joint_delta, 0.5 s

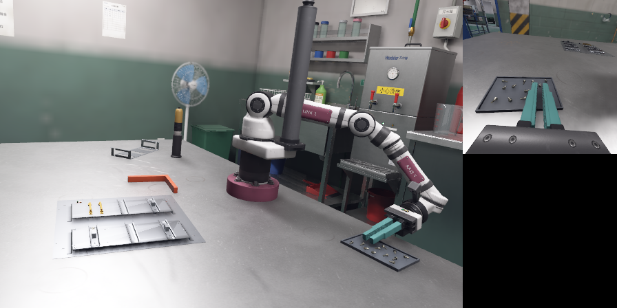R joints -123 87 49 -95 126 -78, -51 411 21, 95 -7 -29, -8 -100 0, 10. Camera 711 862 376, -57 -79 -22, -82 56 10

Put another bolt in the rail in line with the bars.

R509489546519451549501
